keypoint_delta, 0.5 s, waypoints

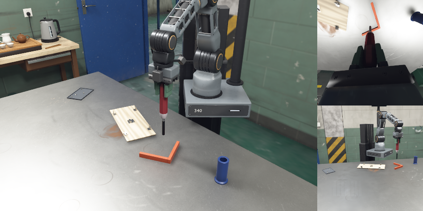R 12 434 931, 0 100 2, 84 1 -55, 28. Base. Camera 1477, -1 47 88, 100 2 0

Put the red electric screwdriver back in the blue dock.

R643461388520501477478500522 B500500500
